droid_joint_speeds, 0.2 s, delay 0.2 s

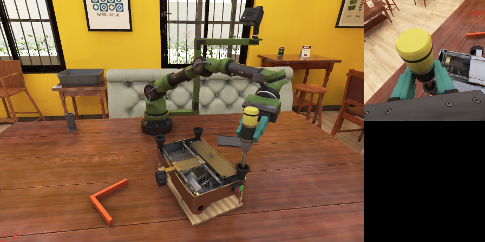R joints -49 56 -26 40 -63 93 -121, 573 245 255, 59 -59 -55, -71 -71 -1, 37. Camera 1075 -5 535, -90 12 -42, 13 99 1

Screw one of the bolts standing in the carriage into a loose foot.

[0.01, 0.00, 0.00, 0.00, 0.00, -0.01, 0.01, 0.71]
